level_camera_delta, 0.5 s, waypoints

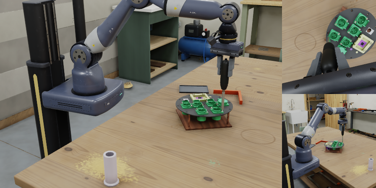R 310 418 1234, 0 100 0, -79 0 61, 31. Base. Camera 652, -1 38 93, 100 2 0

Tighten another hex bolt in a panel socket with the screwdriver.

R500504500499500500469 B500500500
